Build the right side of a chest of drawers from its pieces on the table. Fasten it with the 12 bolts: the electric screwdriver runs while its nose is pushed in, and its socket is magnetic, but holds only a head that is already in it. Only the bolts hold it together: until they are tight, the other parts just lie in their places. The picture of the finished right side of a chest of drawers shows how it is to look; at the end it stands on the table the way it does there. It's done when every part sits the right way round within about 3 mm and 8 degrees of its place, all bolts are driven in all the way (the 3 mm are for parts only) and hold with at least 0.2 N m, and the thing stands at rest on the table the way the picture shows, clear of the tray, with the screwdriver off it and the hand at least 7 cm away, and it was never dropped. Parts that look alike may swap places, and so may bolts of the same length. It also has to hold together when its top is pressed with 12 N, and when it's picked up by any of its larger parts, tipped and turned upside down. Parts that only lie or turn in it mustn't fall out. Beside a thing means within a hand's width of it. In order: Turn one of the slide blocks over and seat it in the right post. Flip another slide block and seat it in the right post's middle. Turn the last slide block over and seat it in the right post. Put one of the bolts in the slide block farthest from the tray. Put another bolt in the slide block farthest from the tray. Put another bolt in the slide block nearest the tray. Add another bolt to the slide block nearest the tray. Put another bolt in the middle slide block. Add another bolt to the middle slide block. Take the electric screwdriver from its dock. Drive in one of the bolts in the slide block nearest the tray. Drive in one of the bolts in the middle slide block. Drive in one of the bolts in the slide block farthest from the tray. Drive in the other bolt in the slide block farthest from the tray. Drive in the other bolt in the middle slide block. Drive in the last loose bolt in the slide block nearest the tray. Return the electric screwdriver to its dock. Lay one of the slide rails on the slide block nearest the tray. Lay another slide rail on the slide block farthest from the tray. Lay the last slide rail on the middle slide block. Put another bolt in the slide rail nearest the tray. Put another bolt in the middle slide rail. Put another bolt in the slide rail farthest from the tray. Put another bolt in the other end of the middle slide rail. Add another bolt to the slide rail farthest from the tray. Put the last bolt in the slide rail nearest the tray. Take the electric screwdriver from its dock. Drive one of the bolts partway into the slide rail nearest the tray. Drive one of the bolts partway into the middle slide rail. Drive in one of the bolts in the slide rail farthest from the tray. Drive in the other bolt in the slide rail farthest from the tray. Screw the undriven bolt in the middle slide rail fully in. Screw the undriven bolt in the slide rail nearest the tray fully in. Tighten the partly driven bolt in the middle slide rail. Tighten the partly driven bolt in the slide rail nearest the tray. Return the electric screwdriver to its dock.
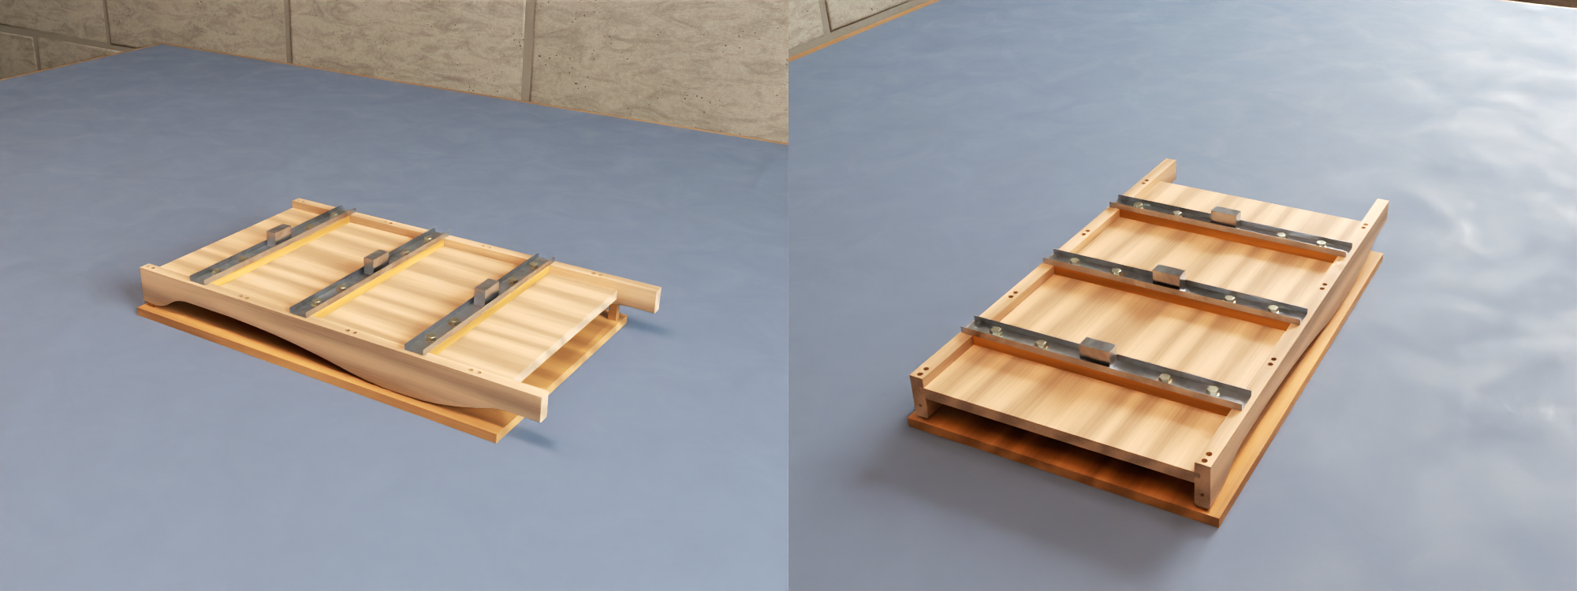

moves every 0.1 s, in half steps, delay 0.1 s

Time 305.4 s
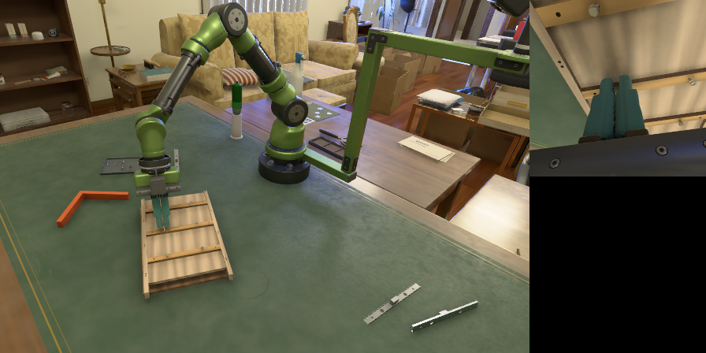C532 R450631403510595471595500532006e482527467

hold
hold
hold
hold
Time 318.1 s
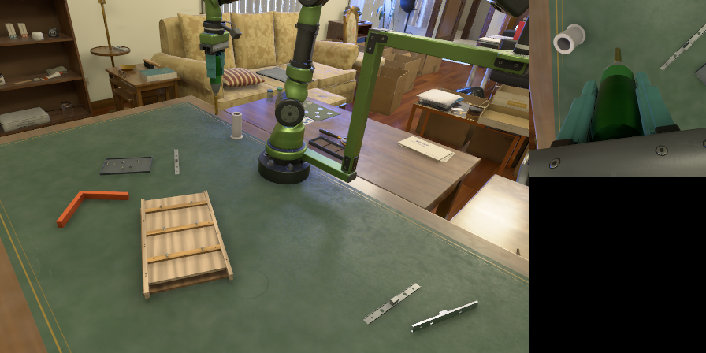C532 R463577526500600500457500410038e533510493

R455504406
R459504404
R465506401
R473508400
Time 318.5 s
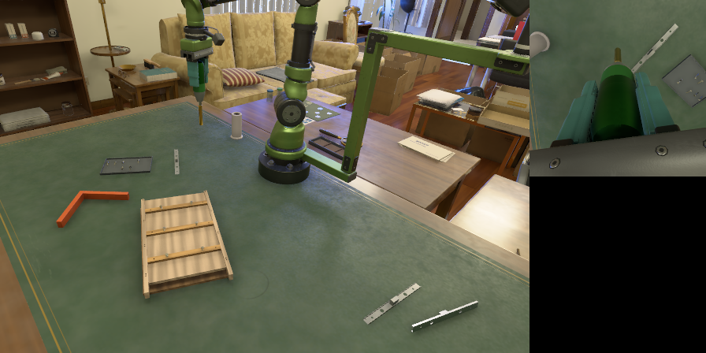C532 R454579505500600500457500410038e530510493

R477510401500502500500
R481510398
R486512397
R491514397
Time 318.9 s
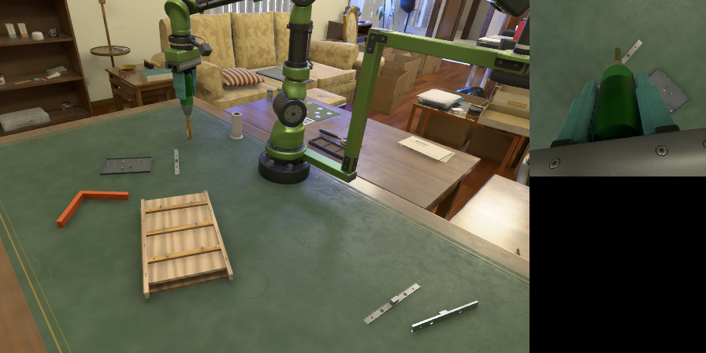C532 R449581483500600501456501410038e526510491

R496514396
R502516397
R509516398
R513514399
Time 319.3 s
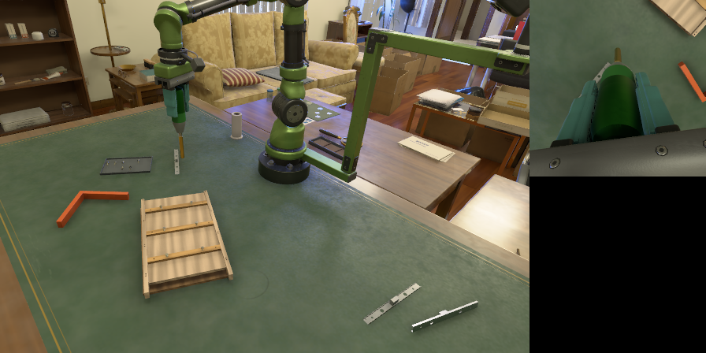C532 R449585463500600501456501410038e520510488

R518516402
R523520405
R528522410
R529522415
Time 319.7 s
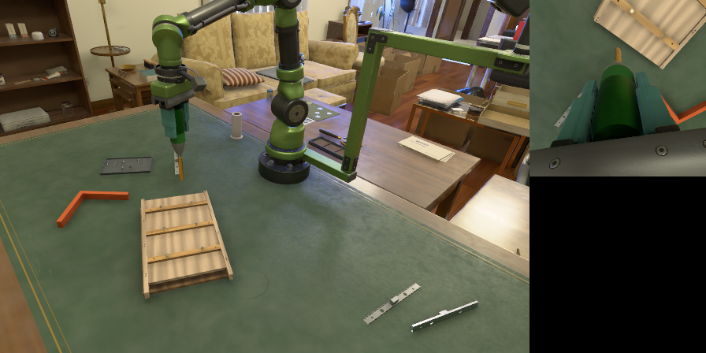C532 R454590439500600501456501410038e514511484

R524518435
R517510459
R508504482
hold
